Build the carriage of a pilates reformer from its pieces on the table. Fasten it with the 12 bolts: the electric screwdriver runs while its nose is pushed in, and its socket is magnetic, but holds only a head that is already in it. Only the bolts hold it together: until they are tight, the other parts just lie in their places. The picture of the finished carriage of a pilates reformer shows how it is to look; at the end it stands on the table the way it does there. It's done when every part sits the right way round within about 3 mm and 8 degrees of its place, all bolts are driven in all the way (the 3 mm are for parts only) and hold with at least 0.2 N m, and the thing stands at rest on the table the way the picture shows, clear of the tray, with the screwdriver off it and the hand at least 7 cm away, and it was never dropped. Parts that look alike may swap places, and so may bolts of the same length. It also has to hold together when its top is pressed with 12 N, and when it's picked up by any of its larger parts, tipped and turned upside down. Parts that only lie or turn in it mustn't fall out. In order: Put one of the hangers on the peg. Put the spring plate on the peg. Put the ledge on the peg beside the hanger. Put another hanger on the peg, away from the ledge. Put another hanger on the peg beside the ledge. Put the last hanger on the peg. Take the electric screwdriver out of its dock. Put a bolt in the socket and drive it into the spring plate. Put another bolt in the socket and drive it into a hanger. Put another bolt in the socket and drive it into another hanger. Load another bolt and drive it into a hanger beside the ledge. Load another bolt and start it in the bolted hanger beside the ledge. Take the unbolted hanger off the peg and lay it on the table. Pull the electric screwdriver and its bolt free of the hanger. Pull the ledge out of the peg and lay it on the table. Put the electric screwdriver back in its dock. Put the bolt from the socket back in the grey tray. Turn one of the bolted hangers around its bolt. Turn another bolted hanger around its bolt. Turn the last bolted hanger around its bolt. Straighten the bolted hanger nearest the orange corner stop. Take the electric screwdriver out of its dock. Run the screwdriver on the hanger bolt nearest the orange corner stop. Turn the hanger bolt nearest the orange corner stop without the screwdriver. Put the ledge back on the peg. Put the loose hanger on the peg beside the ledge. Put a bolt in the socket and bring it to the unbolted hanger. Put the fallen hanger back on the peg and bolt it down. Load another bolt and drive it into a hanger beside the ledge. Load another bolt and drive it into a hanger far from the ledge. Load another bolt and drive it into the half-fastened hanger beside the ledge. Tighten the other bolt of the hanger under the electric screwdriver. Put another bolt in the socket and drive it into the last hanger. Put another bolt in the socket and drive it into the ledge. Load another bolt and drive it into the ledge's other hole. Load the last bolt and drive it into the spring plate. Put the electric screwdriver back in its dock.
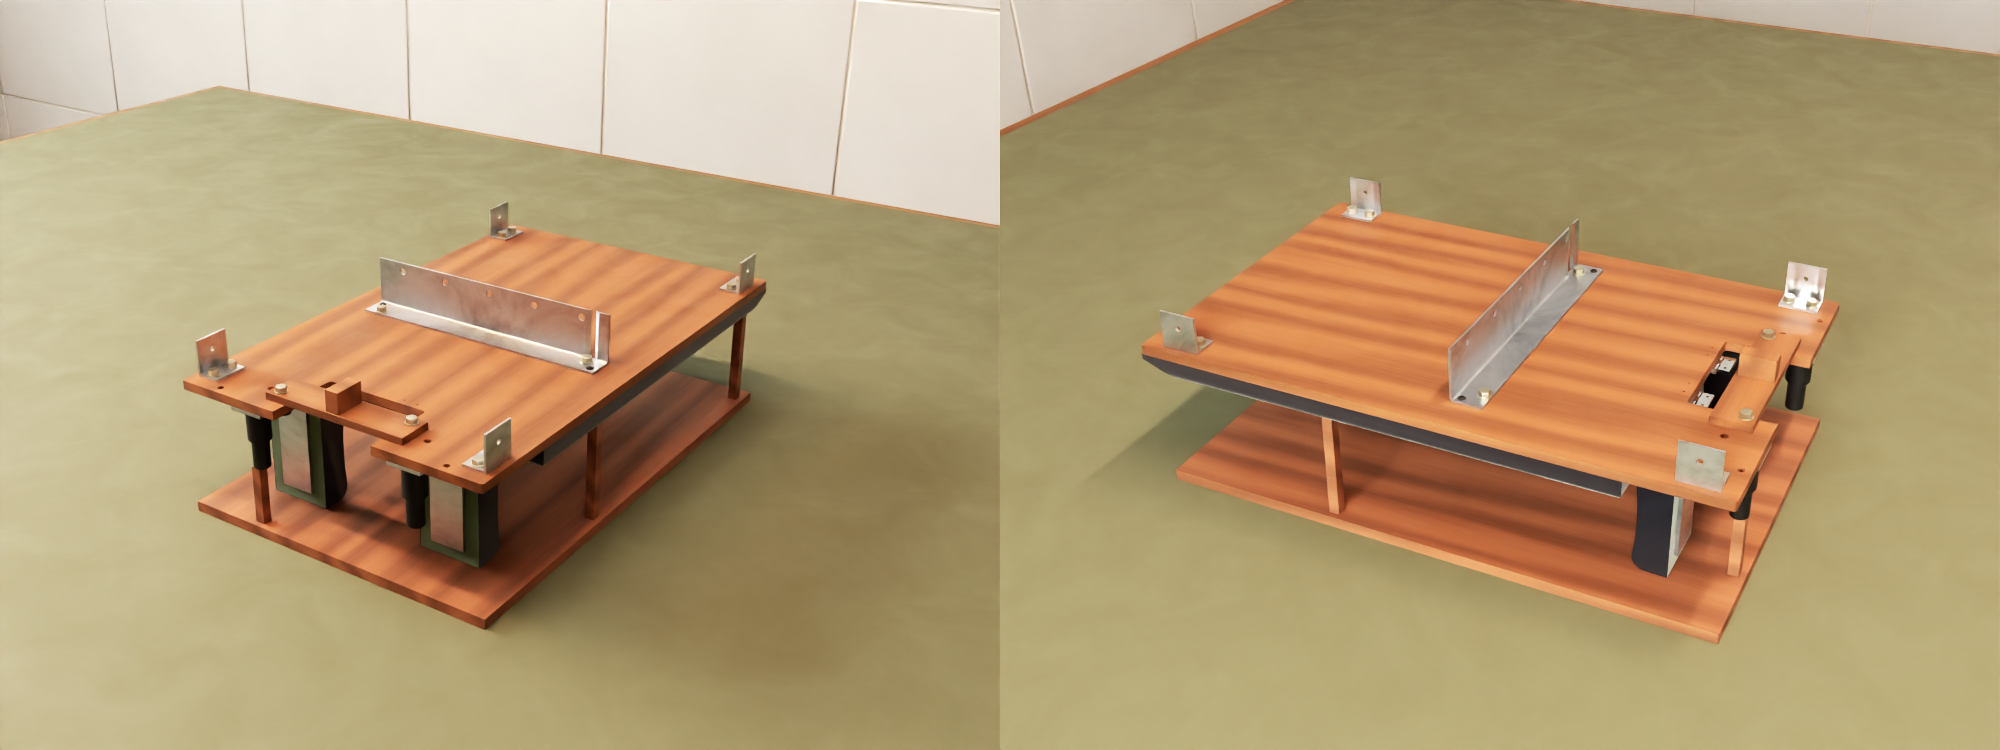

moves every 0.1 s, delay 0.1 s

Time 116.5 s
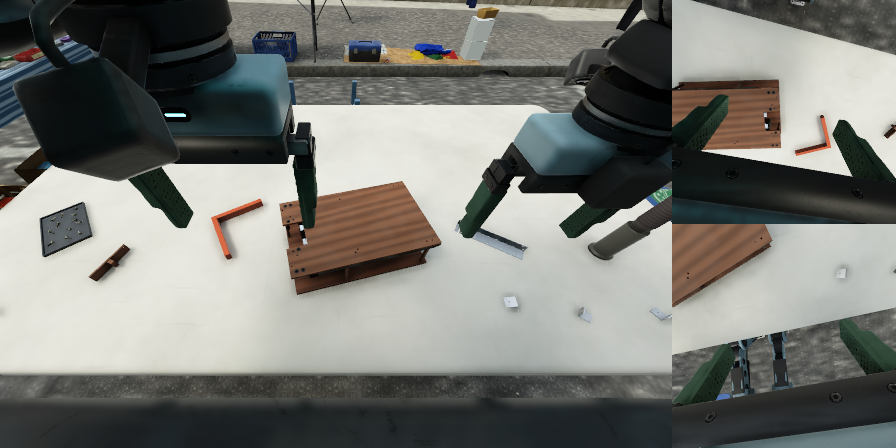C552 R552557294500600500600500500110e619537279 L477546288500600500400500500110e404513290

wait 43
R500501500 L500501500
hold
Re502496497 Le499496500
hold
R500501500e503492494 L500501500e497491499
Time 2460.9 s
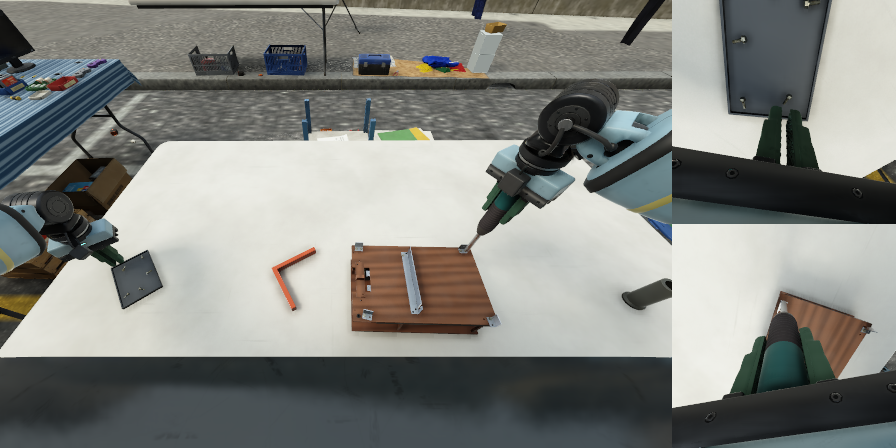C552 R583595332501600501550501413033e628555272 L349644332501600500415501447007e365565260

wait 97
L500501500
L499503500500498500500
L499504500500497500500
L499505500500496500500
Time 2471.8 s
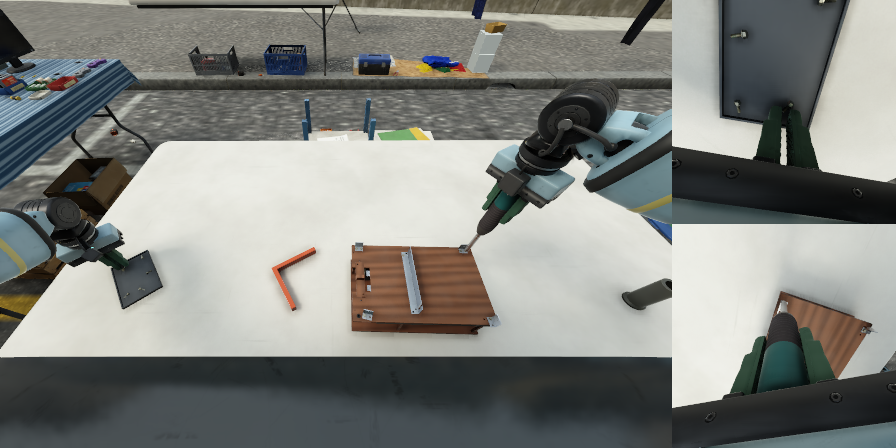C552 R583595332501600501550501413033e628555272 L349650332501600500420501440007e367568262

L500502500
hold
L499501499
L500501499
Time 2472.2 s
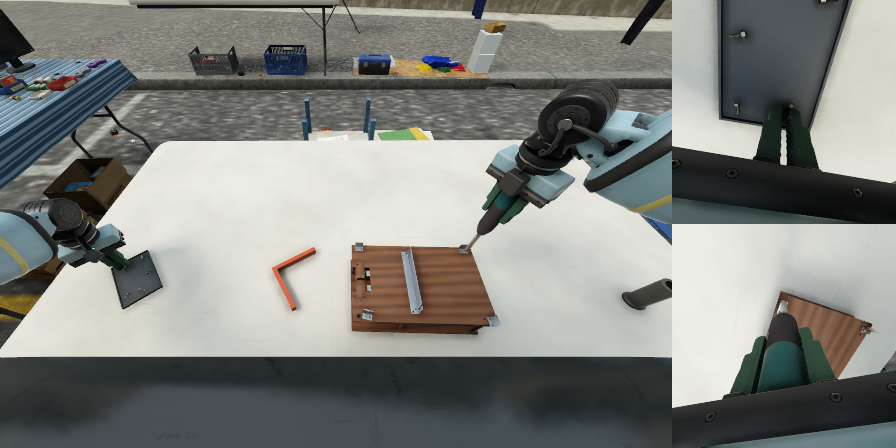C552 R583595332501600501550501413033e628555272 L349650332501600500420501440007e367568262

L500502500
hold
L500501500
L500502500
hold
L500500500
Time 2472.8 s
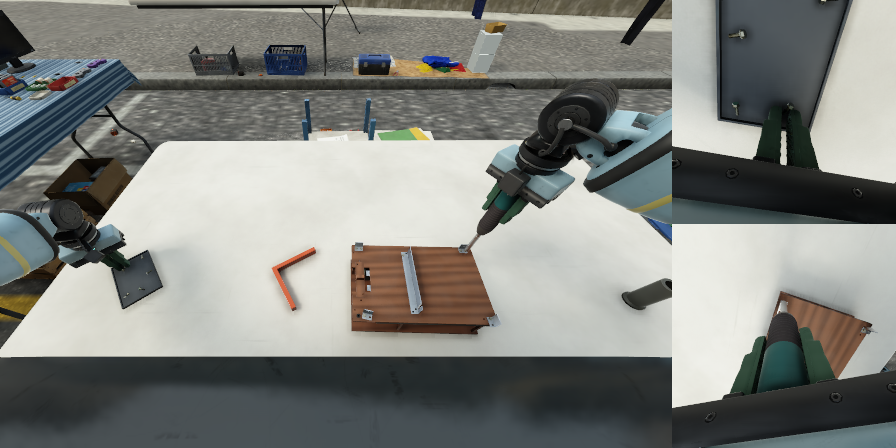C552 R583595332501600501550501413033e628555272 L349651332501600500420501440007e367568262

hold
hold
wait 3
L500500500500500500497
hold
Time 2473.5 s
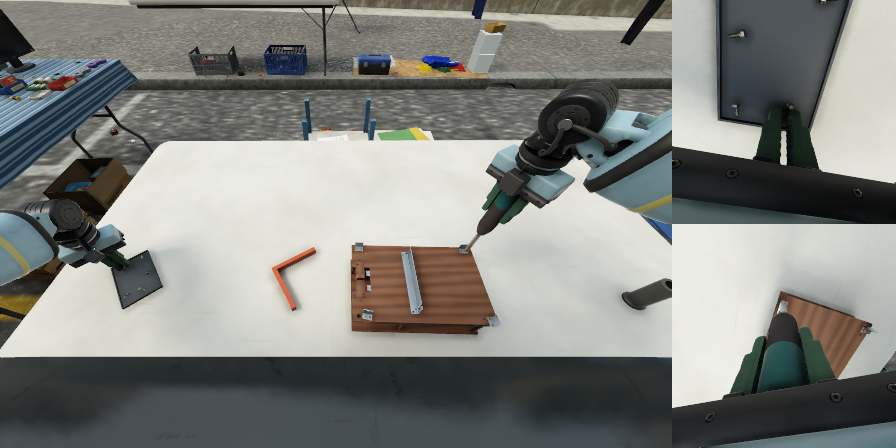C552 R583595332501600501550501413033e628555272 L349651332501600500420501440002e367568262

hold
hold
L500500500500500500497
hold
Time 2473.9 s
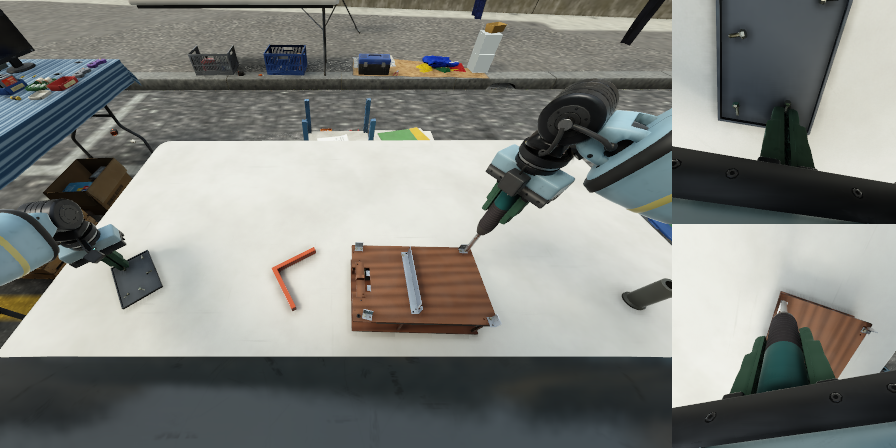C552 R583595332501600501550501413033e628555272 L349651332501600500420501440002e367568262

hold
L500500500500500500505
hold
hold
hold
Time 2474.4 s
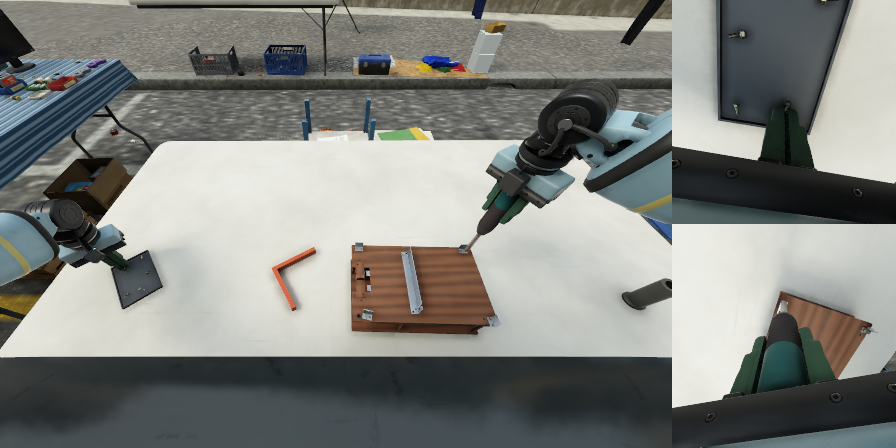C552 R583595332501600501550501413033e628555272 L349651332501600500420501440002e367568262

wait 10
R500498500 L499499500
R500495500 L499495499
R500492500 L502490499
R500488500 L510484496499500499500
R500486499 L521481492497500497500
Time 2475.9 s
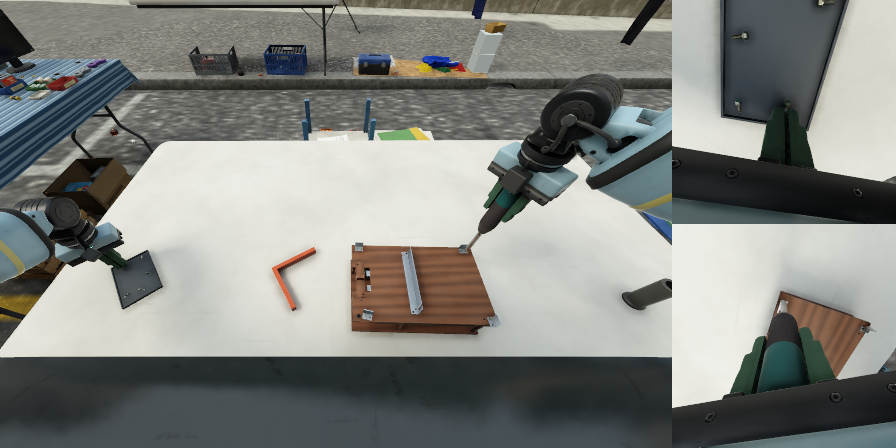C552 R583592332501600501550500413033e628554272 L351647332502600500420501440002e365566260

R499487499 L535484487495499494500
R496489498 L546489484492499492500
R487490494e498494504 L550494481490499491500
R477490488e498490505 L552495480489498490500
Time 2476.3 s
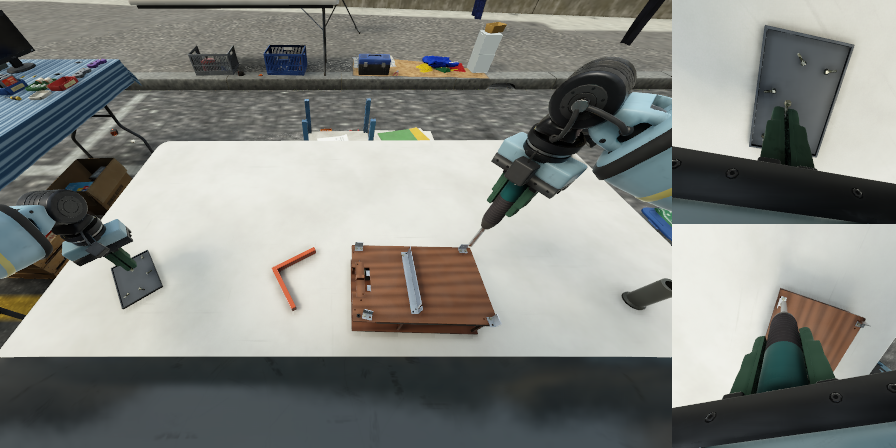C552 R580588331501600501550501413033e627552273 L368641325511599490421503439002e363564257

R467492482e495490508 L553495479488498488500
R459494478e492489511 L553494478488499487500
R455495477 L553494479487498487500
R455495476e485494518 L553495479486498487500
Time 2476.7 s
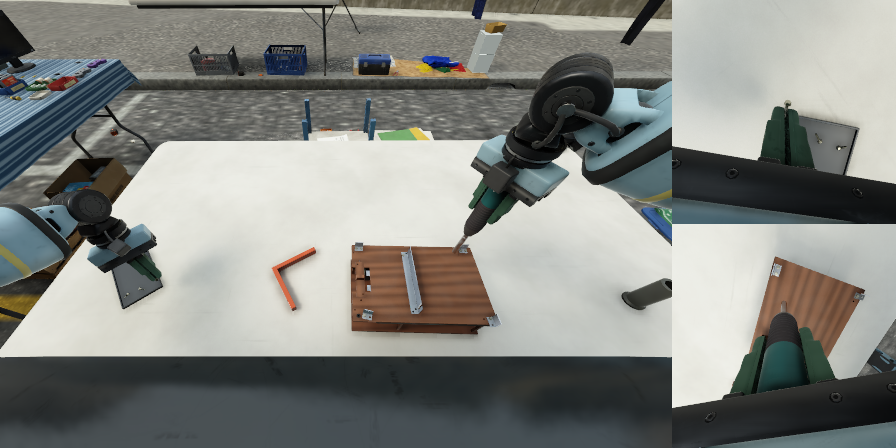C552 R564585323501600502550501413033e624548278 L391639316528592474423505436002e364566258

R455496475e483489519 L553495479485499487500e507509508
R454495475 L552494479485499487500
R454494475e475490522 L552492481486498486500
R454496475e472485523 L552493480485498486500
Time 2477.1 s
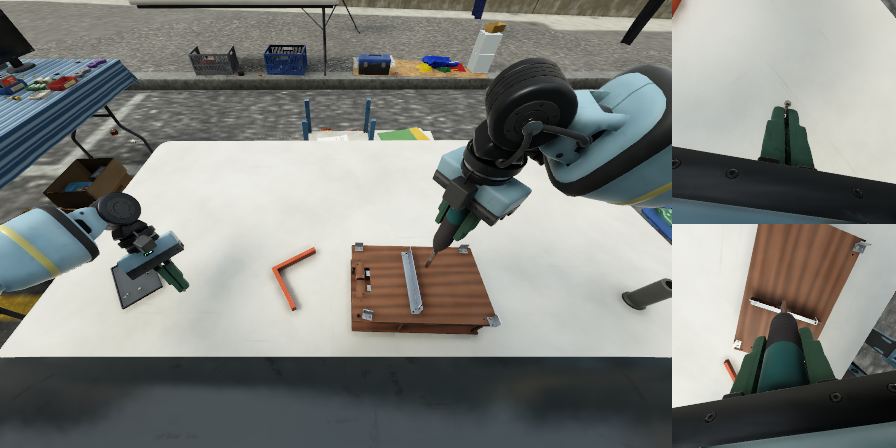C552 R542583310501600501550501413033e615545287 L416636306548575454426506433002e367570261

R454495475 L552491481485499487500
R454495475e464490524 L551492480485499487500
R454495476 L550492481486498487500
R453495476 L550491480486499488500
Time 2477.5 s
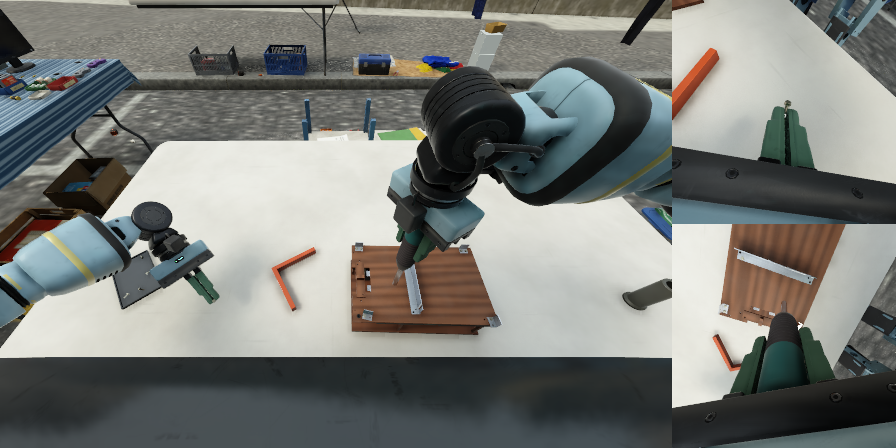C552 R522582300501600501550501413033e600540297 L438632297561553441428504430002e372578264

R454496477 L550491481487499488500e516515507
R455496477499500500500 L551492481487499489500
R455496476 L551491482488499490500
R456496476 L550492482488499490500
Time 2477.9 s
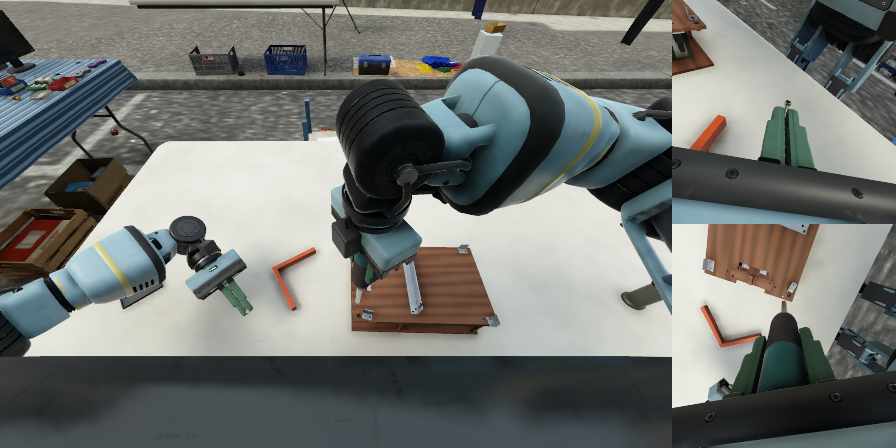C552 R502581290501600500550500413033e579538304 L460629290568531433429502429002e380586267

R456495477 L549492482490499491500
R458496478 L547494481491499493500
R465499482 L539497481494500495500
R474502486 L529499484496500497500
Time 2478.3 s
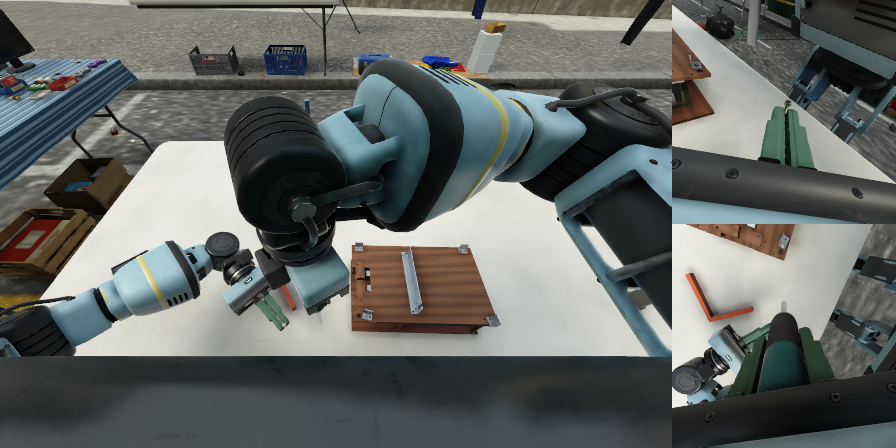C552 R486580281501600501550500413033e559535306 L478627282570516431430501429002e388594267

R486505492 L518501488
R495505497 L509501493500499499500
R500503500 L504502496
R500502500 L502501498500500500500
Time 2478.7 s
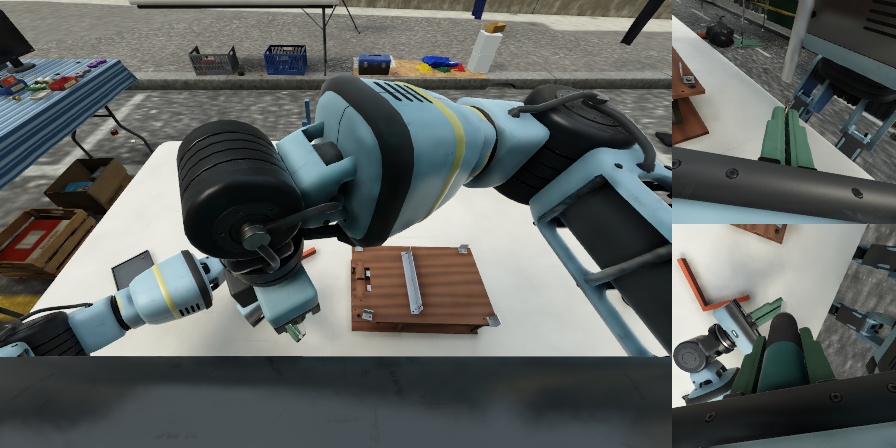C552 R484582280501600501550500413033e555536306 L482627279571515431430501428002e390596266

hold
R500499500
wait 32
R498500499
R497503498
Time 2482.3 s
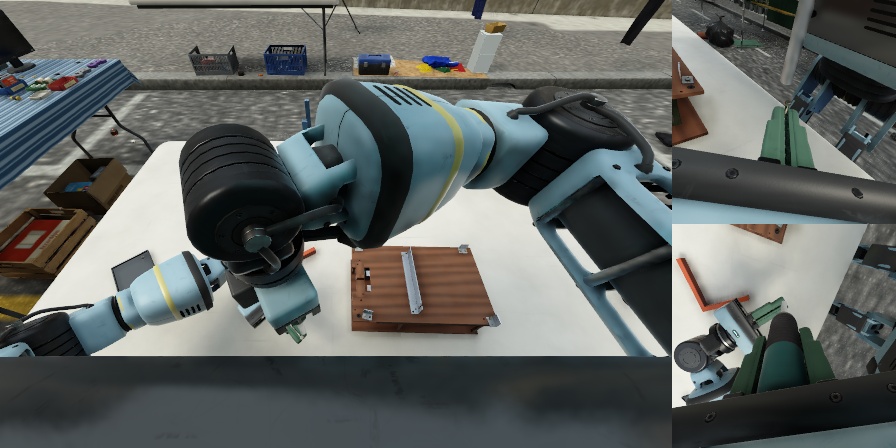C552 R483582280501600501550500413033e555537306 L482627279571515431430500429002e390596266

R497507497
R498508497
R499507498
R500505500
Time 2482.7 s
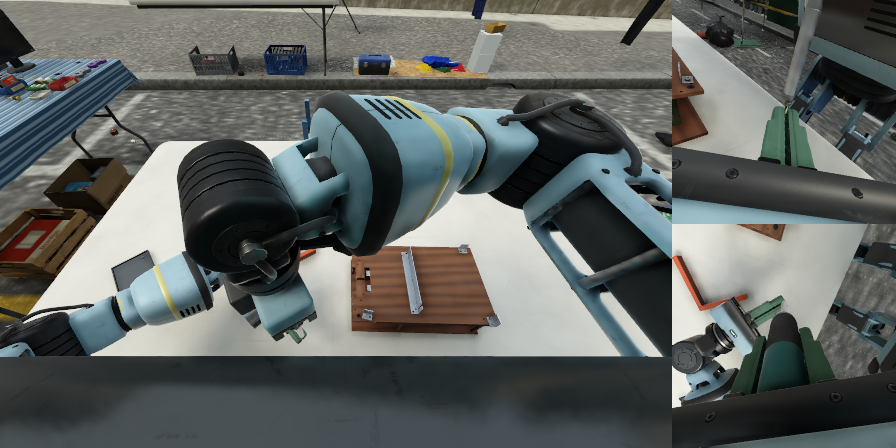C552 R482586279501600501550500413033e554539306 L482627279571515431430500429002e390596266

hold
R500502500
R500504500
R500506500
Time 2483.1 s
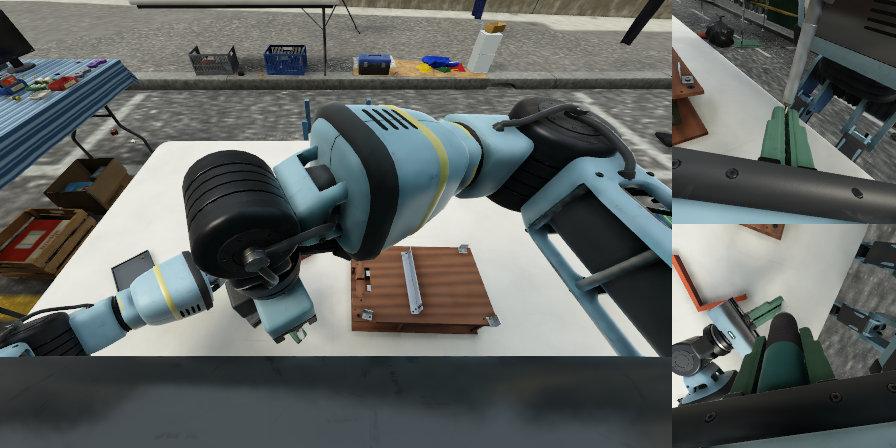C552 R482588279500600500550500414033e554539306 L482627279571515431430500428002e390596266

R500508500
R500508500
L501497500500500499505
L501497500499500498500
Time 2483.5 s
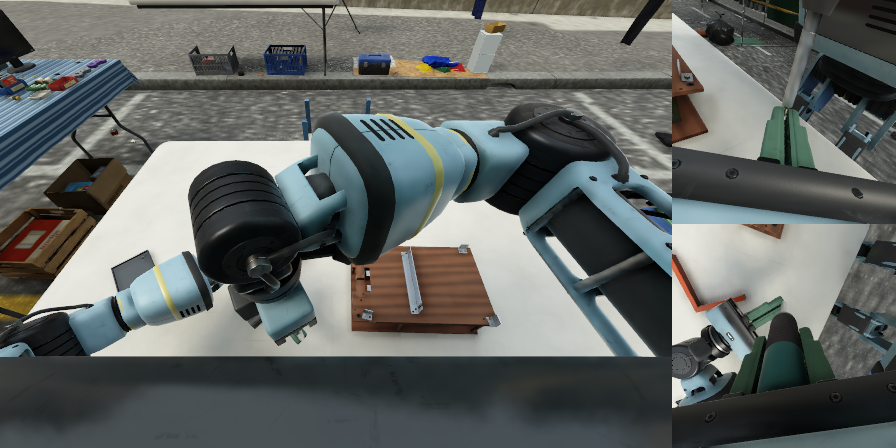C552 R482589279501600500550500414033e553541306 L482628279571516431430500429002e390596266

L501498500498500497500
L501498499496500496500e503502501
L501498499494500495500
R500502501 L501498500493500494500
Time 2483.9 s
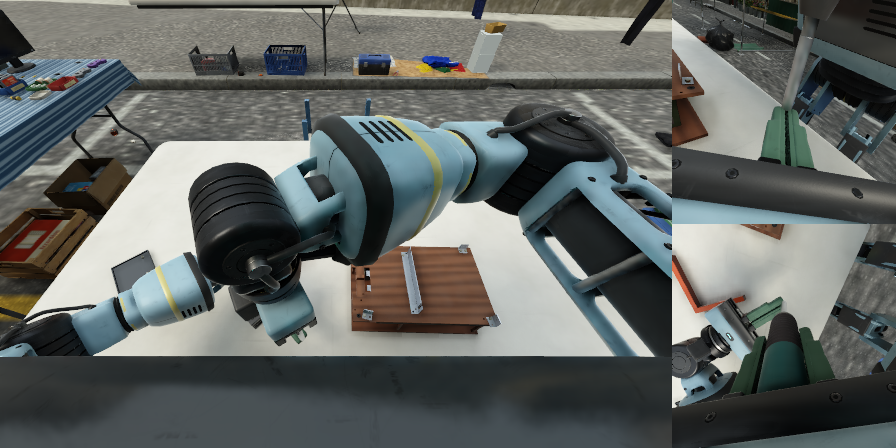C552 R482589279501600500550500414033e553541306 L483627279571509430430501429002e391597266

L501498499494500494500
R500501500 L500498499495500495500
R500499500 L500499499497500497500
R500497500
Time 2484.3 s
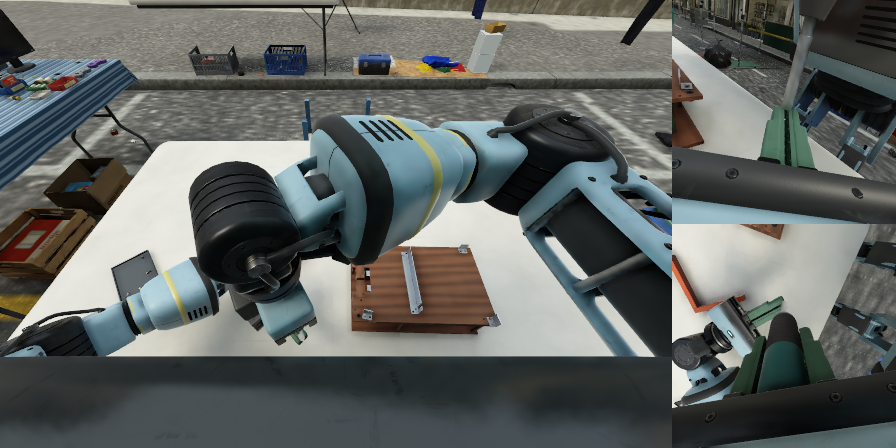C552 R482589279501600500550500414033e554540306 L483627279571500430430500429002e393599265

L500499500
hold
hold
hold
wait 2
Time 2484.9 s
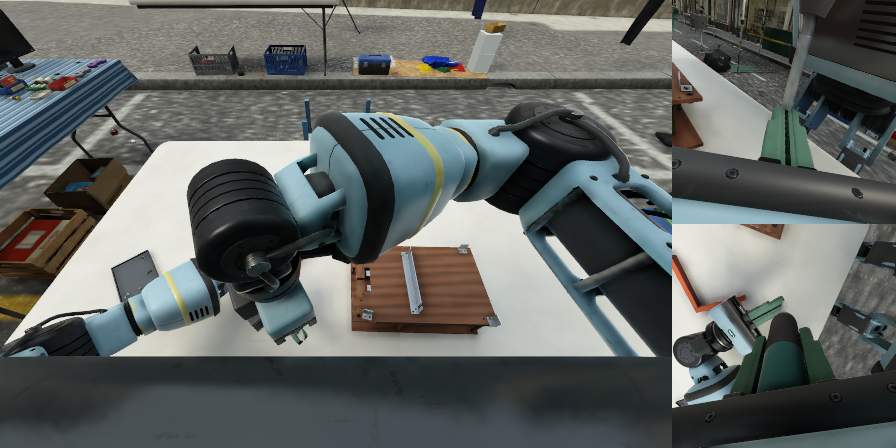C552 R482589279501600500550500413033e554540306 L483627279571499430430500429002e393599265

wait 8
L500500500500500500514
L500500500500500500507
hold
hold
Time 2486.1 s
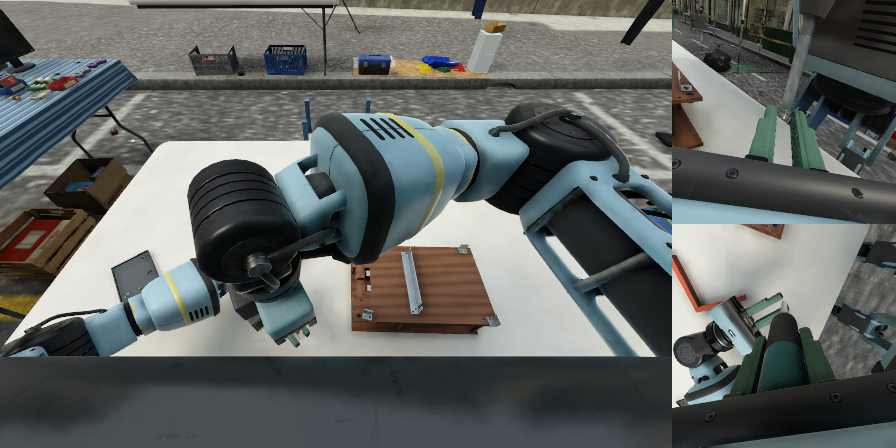C552 R482589279501600500550500413033e554540306 L483627279571499430430500429007e393599265

R500498500 L499500501
R500494500 L496500504
R502489500 L491500508501500500504
R506483502 L483501512504500499500
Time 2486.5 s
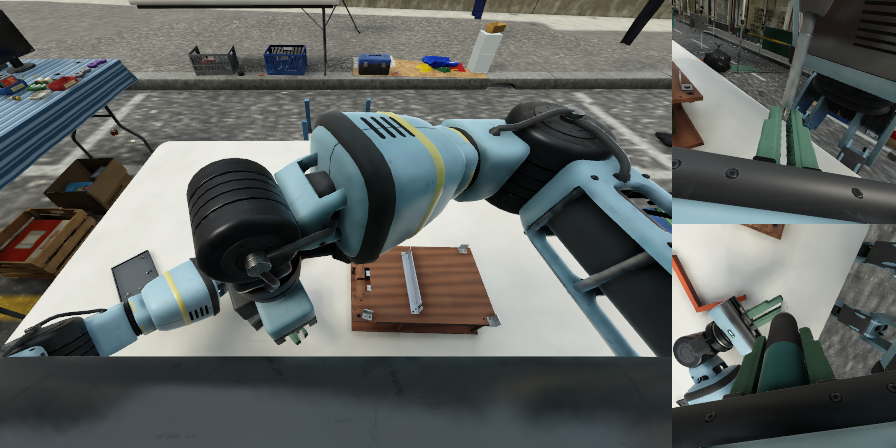C552 R483587279501600501550500413033e554539306 L481627280571500430430501429011e393599266

R514481506 L475502515509500498500
R526485511 L466503516516501496500
R537492516 L461503515523502495500
R544498519 L459505513527504494500
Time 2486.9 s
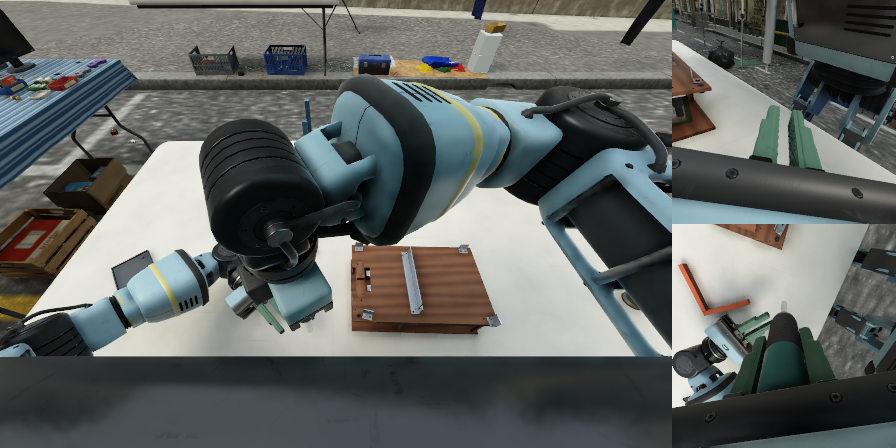C552 R491581282500600501550500414033e565537306 L469628286571509430430516431011e387594266

R545500519 L459505512529505494500
R544501518 L461505511530507494500e479482495
R540503516e545502489 L462505510530509494500
R532507513 L463506509530511494500
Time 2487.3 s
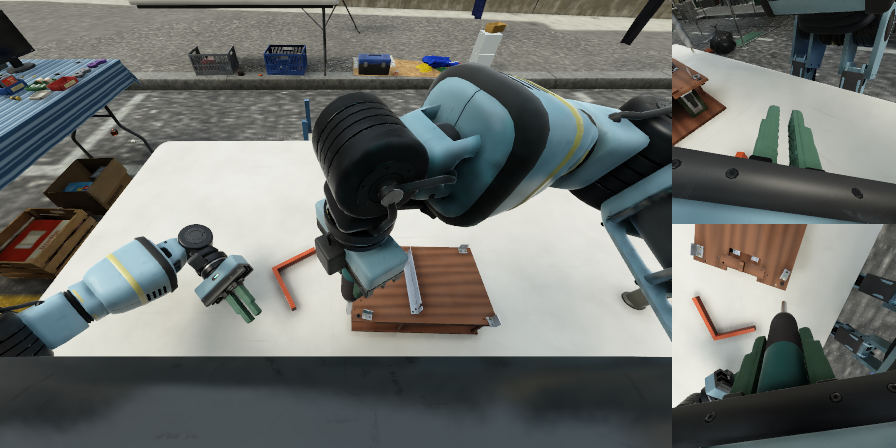C552 R511582291500600500550500413033e586539302 L450630292567536434428553455011e378587263

R522508510 L464505510530512494500
R511508505500499500500 L464506509529514495500
R503506502 L463505510529516496500
R500504500 L464505510529518497500
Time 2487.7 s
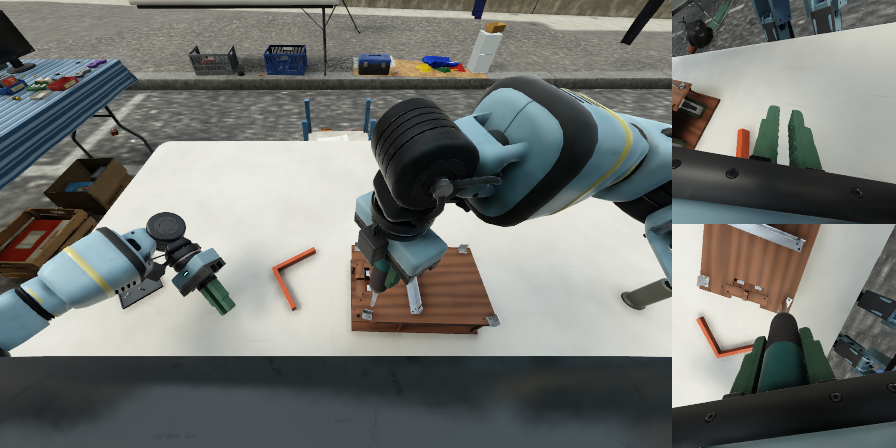C552 R518585294500600501551500414033e593541300 L436633296559555441428569492011e372581259

L464504511529519498500
R500500500 L465504510527520498500
L464504510526522499500
L463504510525523501500
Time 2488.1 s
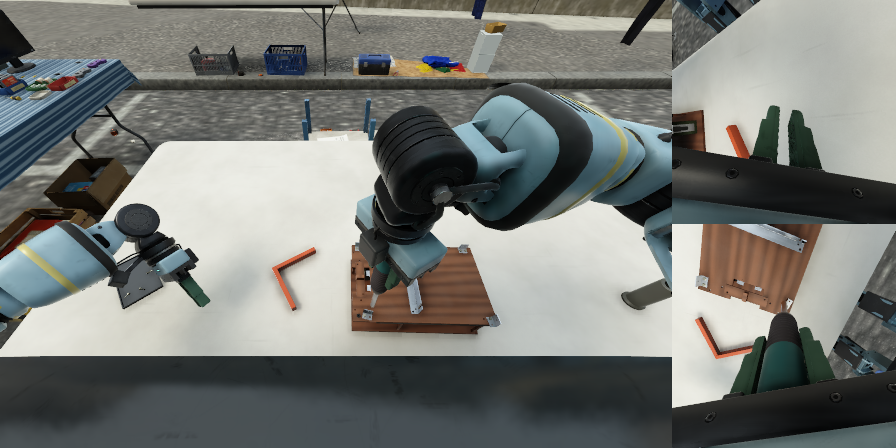C552 R518587294500600501551500414033e593542300 L419635301545578456437562546011e366575255

L463503511524524502500
L463503511522525503500e489483490
L463503511521525504500
L461502512520526505500
